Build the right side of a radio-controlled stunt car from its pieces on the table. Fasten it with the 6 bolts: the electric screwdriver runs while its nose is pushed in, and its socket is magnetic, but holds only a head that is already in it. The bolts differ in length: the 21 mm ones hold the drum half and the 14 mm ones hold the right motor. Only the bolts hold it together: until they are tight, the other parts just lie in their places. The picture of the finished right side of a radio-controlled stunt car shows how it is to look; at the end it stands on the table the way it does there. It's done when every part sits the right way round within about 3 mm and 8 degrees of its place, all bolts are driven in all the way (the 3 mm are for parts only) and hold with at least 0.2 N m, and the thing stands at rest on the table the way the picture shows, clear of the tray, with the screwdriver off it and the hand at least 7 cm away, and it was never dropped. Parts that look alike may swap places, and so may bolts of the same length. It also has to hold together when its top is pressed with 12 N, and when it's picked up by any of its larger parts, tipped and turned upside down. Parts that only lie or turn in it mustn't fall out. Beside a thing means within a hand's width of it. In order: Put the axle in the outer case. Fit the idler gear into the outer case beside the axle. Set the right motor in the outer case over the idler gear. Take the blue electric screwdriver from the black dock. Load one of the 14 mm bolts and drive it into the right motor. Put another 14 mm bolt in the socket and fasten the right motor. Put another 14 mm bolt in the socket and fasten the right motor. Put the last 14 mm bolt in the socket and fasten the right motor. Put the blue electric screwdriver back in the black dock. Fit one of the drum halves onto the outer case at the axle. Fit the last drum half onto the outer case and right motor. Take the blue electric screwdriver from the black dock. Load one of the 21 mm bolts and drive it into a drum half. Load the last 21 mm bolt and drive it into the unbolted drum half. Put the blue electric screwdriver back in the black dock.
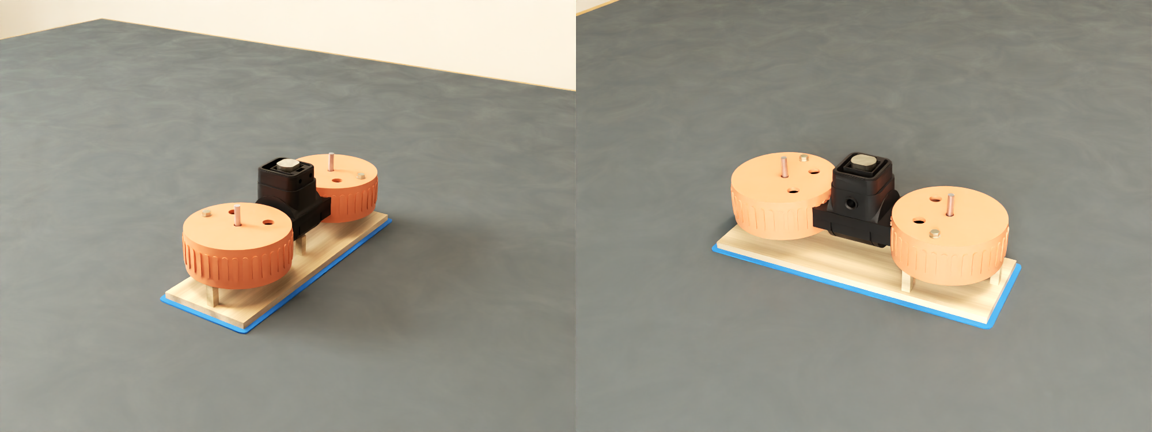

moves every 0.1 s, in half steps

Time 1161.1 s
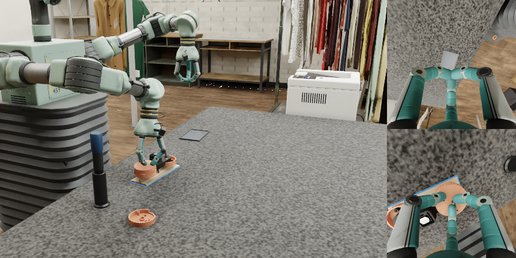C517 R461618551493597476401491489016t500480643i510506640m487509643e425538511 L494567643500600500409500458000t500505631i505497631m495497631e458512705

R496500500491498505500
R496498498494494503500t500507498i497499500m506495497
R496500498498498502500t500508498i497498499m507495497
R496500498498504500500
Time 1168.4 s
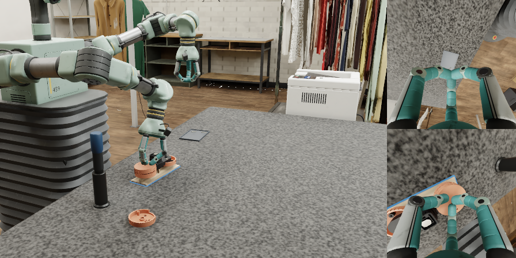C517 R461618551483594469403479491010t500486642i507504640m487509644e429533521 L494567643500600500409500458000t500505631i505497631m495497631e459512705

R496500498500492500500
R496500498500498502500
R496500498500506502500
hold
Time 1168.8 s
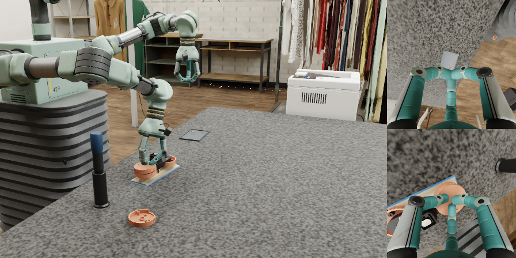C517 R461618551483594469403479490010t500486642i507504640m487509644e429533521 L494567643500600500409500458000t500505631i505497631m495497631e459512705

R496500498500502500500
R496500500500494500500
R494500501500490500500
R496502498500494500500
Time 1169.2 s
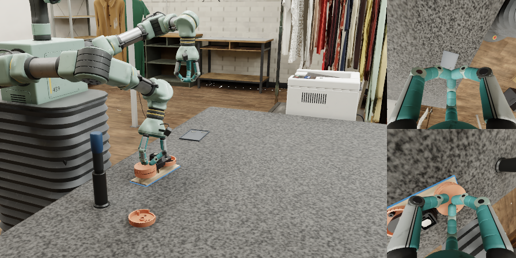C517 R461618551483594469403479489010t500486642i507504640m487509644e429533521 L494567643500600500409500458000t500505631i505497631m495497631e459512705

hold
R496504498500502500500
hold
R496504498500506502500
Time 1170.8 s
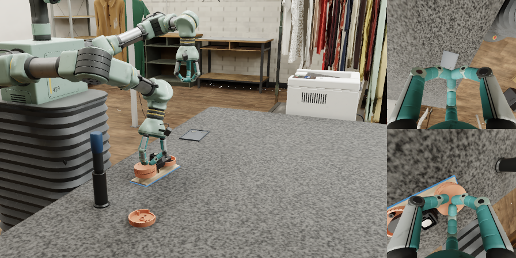C517 R461618551483593469403479490010t500486642i507504640m487510644e429533522 L494567643500600500409500458000t500505631i505497631m495497631e459512705

hold
hold
hold
hold
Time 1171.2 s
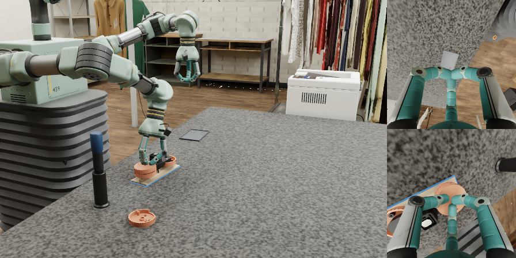C517 R461618551483594469403479490010t500486642i507504640m487510644e429530523 L494567643500600500409500458000t500505631i505497631m495497631e459511705

hold
R494502499500500502500
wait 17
R496500498t500501500i501501501m505495496
Rt500494502i508505503m498499499
R496498496t500485504i517510506m488505502
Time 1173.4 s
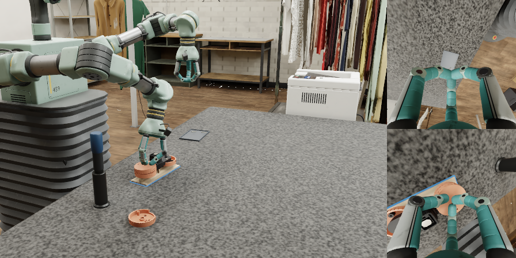C517 R461618551483593469403479490011t500486642i509505641m487509643e429530523 L494567643500600500409500458000t500505631i505497631m495497631e459511705

R496494498t500481505i520511506m485507504
R496490498t500483505i513507504
R498484498t500474505i513508502m478513504
R502480498504500496500t500462503i516509501m470517502
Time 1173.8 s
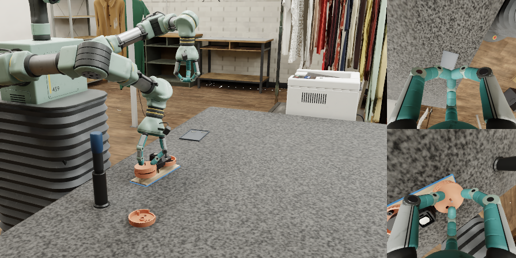C517 R460617551482593469403478490036t500477644i526515646m479513645e429529523 L494567643500600500409500458000t500505631i505497631m495497631e459512705

R502474496507504493500t500456499i520511500m466518499
R497470494517508488500t500474498m482510499
R489470495526514483500t500498499m497502499
R485476494534516478500t500510501m505497500
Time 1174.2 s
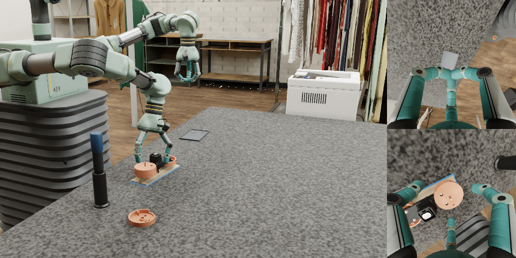C517 R461614551486596476402483492102t500436645i546526647m448530646e426527517 L494567643500600500409500458000t500505631i505497631m495497631e459511705

R485482494539518475500i501501500
R487486495538518478500t500505501
R492490497530514482500
R494492499521510488500
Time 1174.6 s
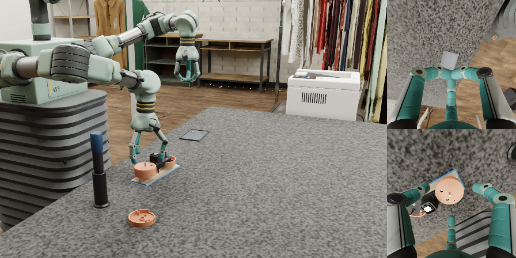C517 R459612551496600496400496499093t500445647i547527647m452527646e418530503 L494567643500600500409500458000t500505631i505497631m495497631e459512705

Rm501500500
hold
hold
hold
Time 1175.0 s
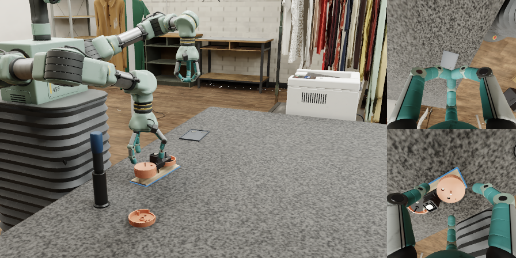C517 R459611551499600500400499501093t500445647i547527647m453528646e416531500 L494567643500600500409500458000t500505631i505497631m495497631e459512705

hold
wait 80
R498498496
R499498488500504500500
R499498476500508500500
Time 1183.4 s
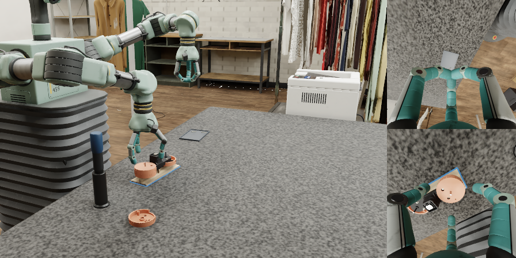C517 R459611551499600500400499501093t500445647i547527647m453528646e416531500 L494567643500600500409500458000t500505631i505497631m495497631e459512705

R500498450500518500500
R503498421500526500500
R506498391500536500500
R507498370500542500500
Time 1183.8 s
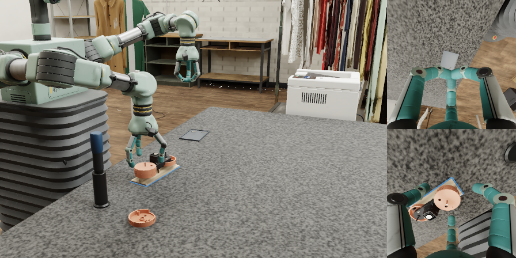C517 R460611541499600501401499513093t500445647i547527647m453528646e412531495 L494567643500600500409500458000t500505631i505497631m495497631e459512705

R510500358498548500500
R512500354498550500500
R509502352498550498500
R507502348500550498500
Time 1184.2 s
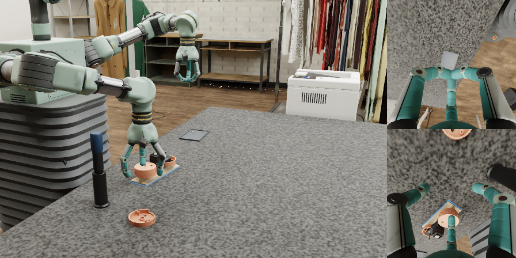C517 R462612519499600500407499538093t500445647i547527647m453528646e404532487 L494567643500600500409500458000t500505631i505497631m495497631e459512705

R505502346500550498500
R505504348500548498500
R507512366498544500500
R505524389498536500500
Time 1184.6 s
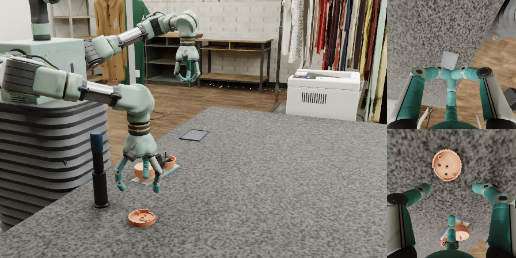C517 R464613496500600501420499560093t500445647i547527647m453528646e397535481 L494567643500600500409500458000t500505631i505497631m495497631e459512705

R505536423498526500500
R503542451498516498500
R499538476
R499530488
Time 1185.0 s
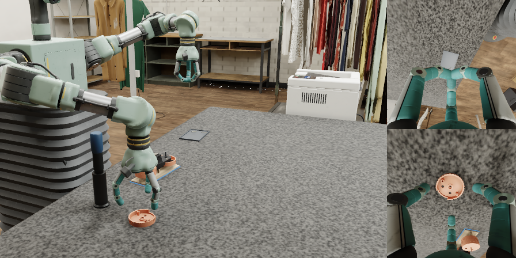C517 R465618487499600501427499569093t500445647i547527647m453528646e397539481 L494567643500600500409500458000t500505631i505497631m495497631e459512705

R498518496500502500500
hold
hold
hold
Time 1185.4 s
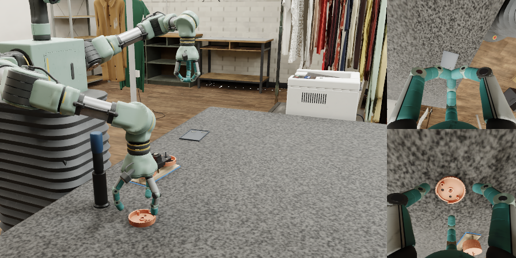C517 R465621486499600500428499570093t500445647i547527647m453528646e398541481 L494567643500600500409500458000t500505631i505497631m495497631e459512705

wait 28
R498498500
R498502500
R498508500
R500514500500500498500
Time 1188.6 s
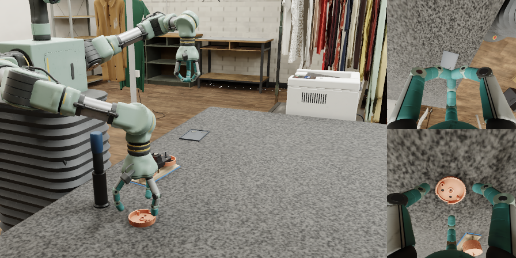C517 R465622486499600500428499570093t500445647i547527647m453528646e398541481 L494567643500600500409500458000t500505631i505497631m495497631e459512705

R500520500
R500528498
R498530498
R498532500
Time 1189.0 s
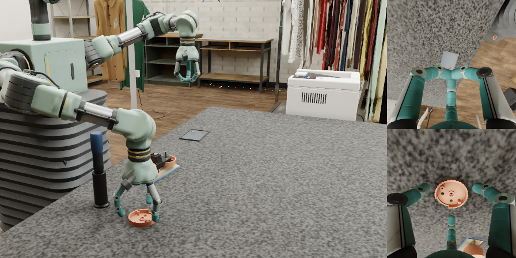C517 R465627486500600500428500570093t500445647i547527647m453528646e398544482 L494567643500600500409500458000t500505631i505497631m495497631e459512705

R498526500
R498522502
R498514500
R498508500
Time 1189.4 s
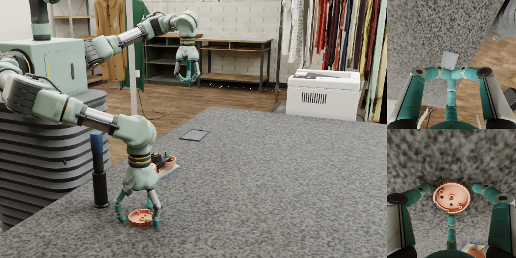C517 R465630486500600500428500570093t500445647i547527647m453528646e399546482 L494567643500600500409500458000t500505631i505497631m495497631e459512705

R498504500
hold
hold
Rt500502500i498499500m503498500
Rt500504500i496498500m505497500
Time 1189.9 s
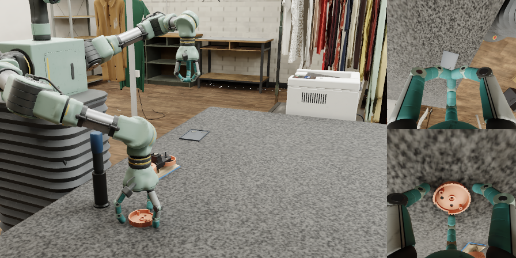C517 R465631486500600500428500570092t500446647i547527647m453527646e399547482 L494567643500600500409500458000t500505631i505497631m495497631e459512705

Rt500504500
Rt500504500i496498500m504497500
Rt500505500i496498500m504497500
Ri496498500m504497500
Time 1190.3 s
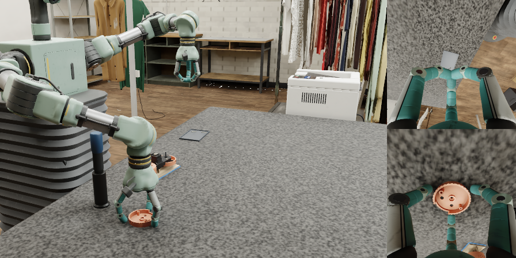C517 R465631486500600500428500570081t500451647i542524647m459524646e399547482 L494567643500600500409500458000t500505631i505497631m495497631e459512705

Rt500505500i496497500m504498500
Rt500505500i496497500m504498500
Rt500505500i496497500m504498500
Rt500500499i499500500m504498500
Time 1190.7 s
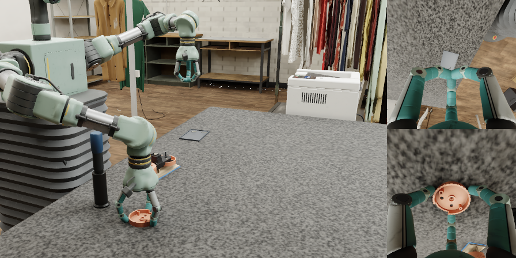C517 R465631486500600500428500570073t500456647i539522647m462522646e399547482 L494567643500600500409500458000t500505631i505497631m495497631e459512705

Rt500504499i495497499m505497499
Rt500509498i488493497m511493498
Rt500515497i481489495m517490495
Rm517490496
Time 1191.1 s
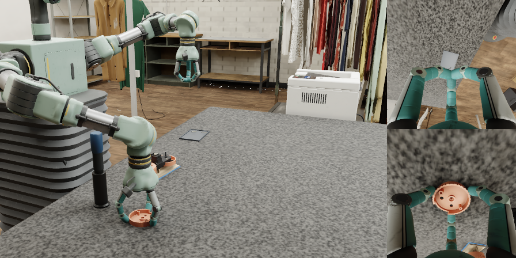C517 R465631486500600500428500570070t500456646i538522646m463521646e399547482 L494567643500600500409500458000t500505631i505497631m495497631e459512705

Ri483490496
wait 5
Lt500499501i498501500m502501500
Lt500510508i508496508m490495510
Lt500535518i529483519m471483519
Lt500563516i553469517m445468517
Lt500562507i556468507m445468506
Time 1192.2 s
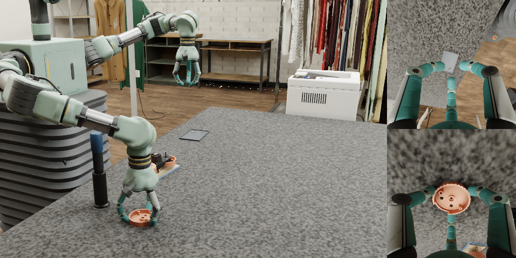C517 R465631486500600500428500570069t500457646i537521646m464521646e399547482 L494567643500600500409500458056t500538650i530483650m469482650e459512705

Lt500539498i537479498m464479498
Lt500520496i521488495m480489495
Lt500508497i509495497
Lt500504499
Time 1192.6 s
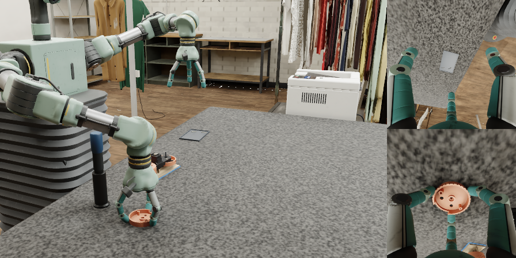C517 R465631486500600500428500570069t500457646i537521646m464521646e399547482 L494567643500600500409500458142t500581647i569460648m430460647e459512705

Lt500501499
hold
hold
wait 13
Ri484489496
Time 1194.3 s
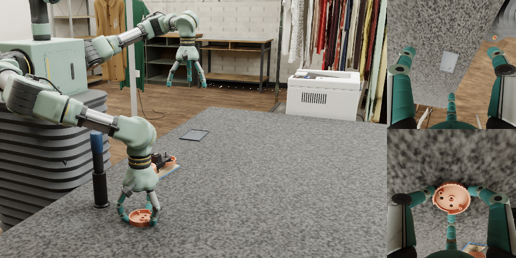C517 R465631486500600500428500570069t500457646i537521646m464521646e399547482 L494567643500600500409500458142t500581646i571459647m429459647e459512705

hold
hold
Ri483490496 Lt500498501i499501500m502501500
R498496500 L495496494496498500500t500489501i491505500m509505500
R498492500 L494496485492494503500t500488500i490506500m510506500
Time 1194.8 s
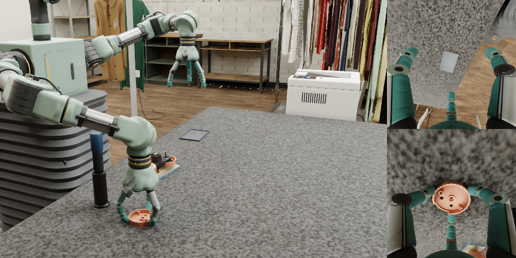C517 R465631486500600500428500570069t500457646i538521646m464521646e399547482 L494567643500600500409500458141t500578647i568461647m432461647e459512705

R498482500 L488496465481486510500t500490499i491505499m509505499
R498468500 L480494444470478516500t500494499i491505499m508505499
R496450502502498498500 L473492419457468525500t500495500i491505500m509505500
R496428502504496498500 L466492399445462532500t500495500i490506500m510505500
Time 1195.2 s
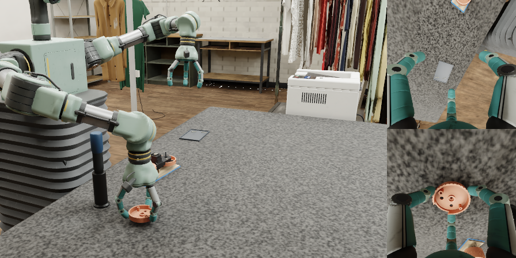C517 R465626486501600501428500569069t500457646i538521646m464521646e398545482 L491566634492598483416484449111t500566647i554469647m446469647e460515705

R497412512511490495500 L463492385438456541500t500494500i496502500m509505500
R497402527521482490500 L460494380437456547500t500493500i496502500m504502500
R495400547534472480500 L460492376438456553500t500492500i496502500m503502500
R493402565547460473500m516490495 L460490374438458557500t500502500i497502500m502501500e521570490
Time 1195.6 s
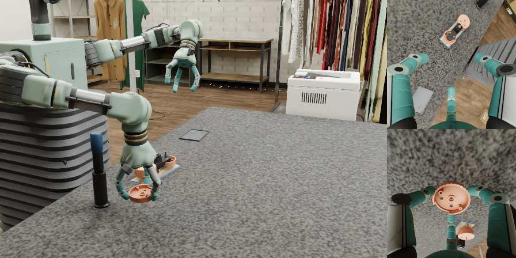C517 R465612490506599512421497562069t500457646i538521646m464521646e394538479 L485566614478584450437448442096t500557647i549472647m452472647e463525705

R489406578556454461500 L461490370439460561500t500499501i492505500m508505500
R486408586559448455500 L461492370439464565500t500498500i491505499m509505499
R484408590560450447500 L463496367441468569500t500494500i492505500
R486408592560450443500 L463496369444472573500t500497499i504498500m496498500
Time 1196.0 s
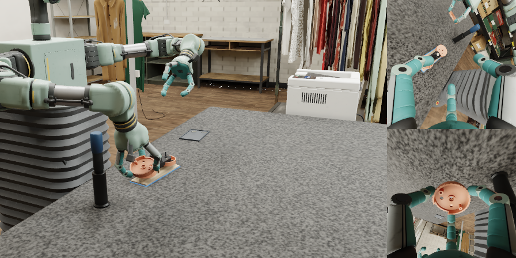C517 R464598505520587545408502538069t500457646i538521646m464520646e383540473 L479564593466554423470416455082t500555647i540477646m460477646e466536702

R489406594559454437500 L461496370444478573500t500498499
R489404594559458433500 L461494372446482573500t500499500e525616435
R487406594556462427500 L460496378451486566500m497498500
R487408594556466425500 L463496385460490557500i501499500
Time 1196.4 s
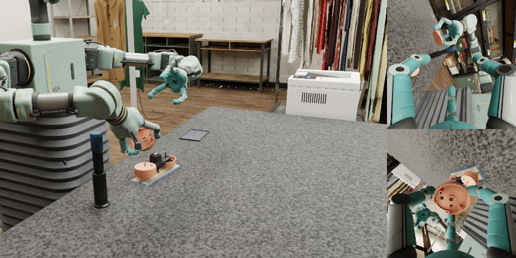C517 R463583520532559574406526520069t500457646i538521646m464520646e374548470 L474562573460517410507403479091t500554647i547473647m454473647e470552694

R489410596553472421500 L462498398471494542500
R491410596553478419500 L464498410481498528500
R492416591548484424500 L467498425
R494426585544490431500e498584518 L471498437495500507500
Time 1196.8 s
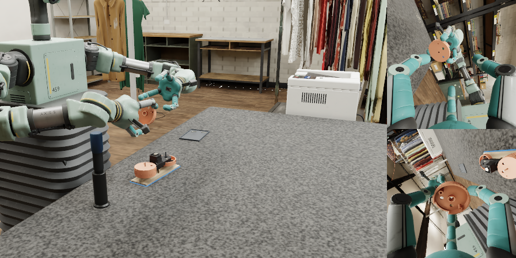C517 R462571533539527588418554519069t500457646i538521646m464520646e370560470 L469562560460502408522403488092t500554647i547473647m453473647e472564682

R496442569534494444500 L477498454
R496458553526498459500 L482498468
R496474533515498474500 L488498481
R496484519
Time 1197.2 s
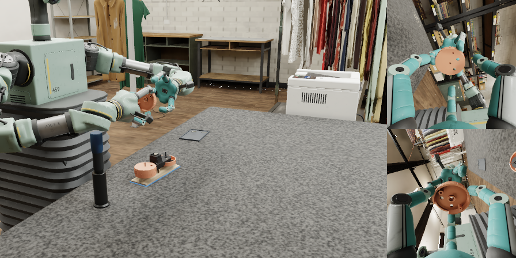C517 R462562542540502592434570527069t500457646i538521646m464520646e370569472 L466562554460501408523403489092t500554647i547473647m453473647e474565677

R497492508505500493500
R498496504i483491496
hold
hold
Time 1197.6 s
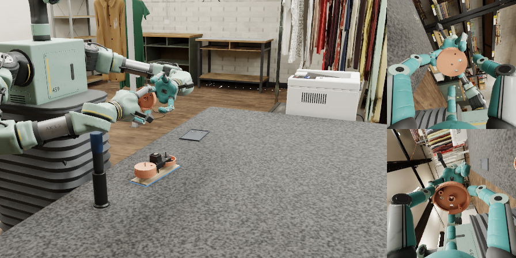C517 R462562543540499592435571529069t500457646i538521646m464520646e370570473 L466562553460501408523403489092t500554647i547473647m453473647e474565676

Ri483490496
Rm516490495
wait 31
L498498500
L498498496
L495496491
L492496483500500502500
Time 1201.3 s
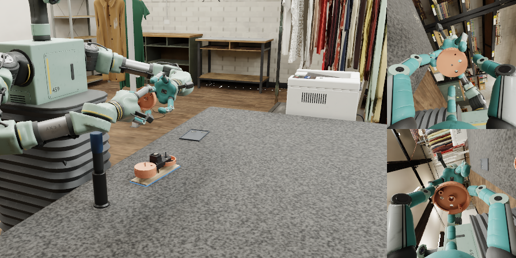C517 R462562543540499592435571529069t500457646i538521646m464520646e370571473 L466562552460501408523403489092t500554647i547473647m453473647e474565676

L489496475
Rm516489495 L489496471
Ri484490496 L487496471
L487496475
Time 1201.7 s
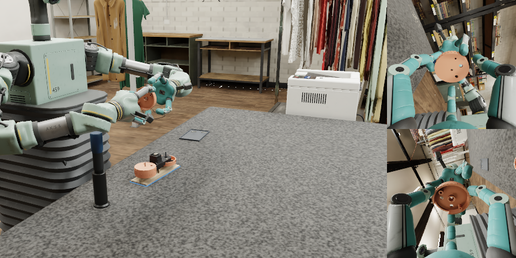C517 R462562543540499592435571529069t500457646i538521646m464520646e370571473 L464562548460500408524404489092t500554647i547473647m453473647e475565672

L490496483
Rm516490495 L493496489
hold
hold
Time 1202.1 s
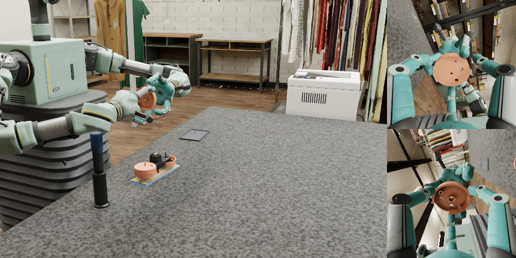C517 R462562543540499592435571529069t500457646i538521646m464520646e370571473 L463562546460500408524404489092t500554647i547473647m453473647e475565670

hold
Lt500495500i496502500m504503500
hold
Li496503500m504503500
Lt500495500i496503500m504502500
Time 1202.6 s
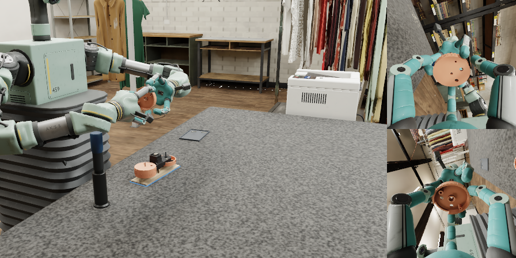C517 R462562543540499592435571529069t500457646i538521646m464520646e370571473 L463562546460500408524404489083t500549647i544475647m457476647e475565669

Lt500495500i496503500m505502500
Lt500495500i496502500m505502500
Lt500495500i495502500m504502500
Lt500495500i495502500m504503500
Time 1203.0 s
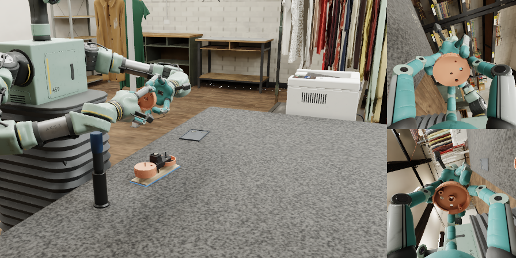C517 R462562543540499592435571529069t500457646i538521646m464520646e370571473 L463562546460500408524404489072t500543647i538478647m461478647e475565669

Lt500500499i496502500m500501500
Lt500498500i498502500m503502500
Lt500491498i490506498m511506498
Lt500484497i483510496m519510496
Lt500482496i480512494m521512494
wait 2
Rt500513498m515490496
Rt500506499i492495499m507495498
Rt500499500i500500501m500500501
Rt500499500i501501500m499501500 Lm520512494
Rt500497500i502501500m498501500 Li480511494
Rt500497500i503502500m497502500
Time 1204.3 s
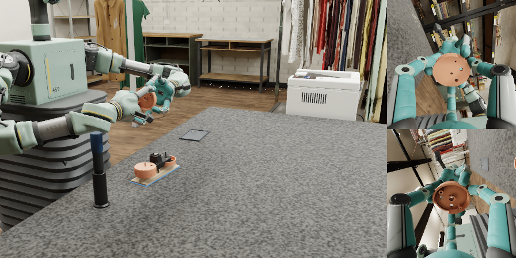C517 R462562543540499592435571529075t500454646i540522647m462522646e370571473 L463562546460500408524404489069t500542647i537479646m463478647e475565669

Rt500491500i507505500m491505500
Rt500489500i510507500m488507500
Rm490506500
hold
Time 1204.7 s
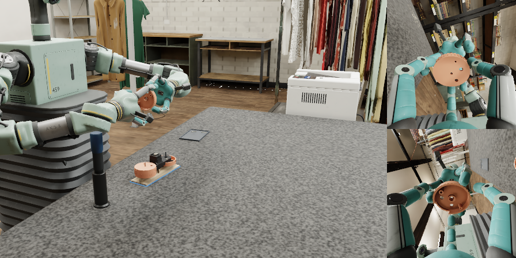C517 R462562543540499592435571529097t500443646i549528647m451528646e370570473 L463562546460500408524404489069t500542647i537479646m463478647e475565669

hold
Lt500484496m520513494
hold
hold
Lm520512494
hold
hold
hold
hold
hold
hold
hold
hold
hold
hold
hold
hold
Li481512494
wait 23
R496496500 L496498502
R493496495
R488496487 L496498504
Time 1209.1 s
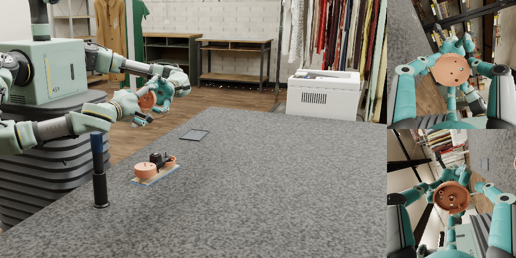C517 R461562543540499592435571529100t500443646i550529647m450529646e370570473 L463562546460500408524404489069t500542646i537479646m463478647e475565669

R485496476
R479498458498500500500 L499496508
R471498443 L499496512500502498500
R462498428491500505500 L505498524504502498500m520513494
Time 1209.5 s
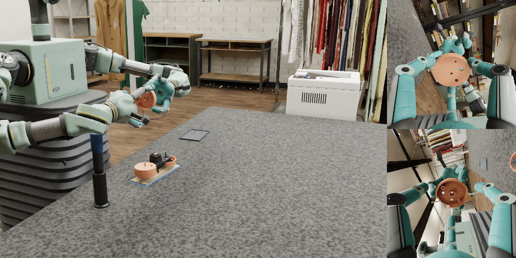C517 R459562537540500592435571528100t500443646i550529647m450529646e366569471 L463562547460500408524404489069t500542646i537479646m463478647e475565670

R455498419483500508500 L510504533510502497500
R452496413467500514500 L515516545524500495500e506442534
R450496415454500519500 L520530552540500494500
R447498421441500527500 L522548556559498489500
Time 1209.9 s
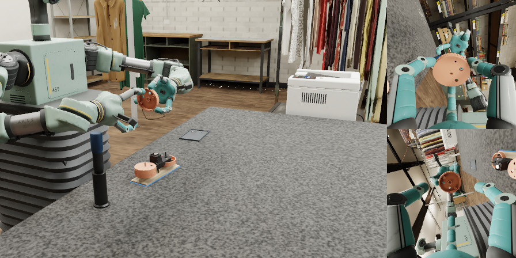C517 R452562524540514591431570519100t500443646i550529647m450529646e359561468 L465564552459510409522405480069t500542646i537479646m463479647e475558675

R447498425431500532500 L523564558577496487500
R448500429425500535500 L520576556589492484500
R448498429421500535500 L522580556594488481500
R448498431419500535500 L522582556596486477500e485314425
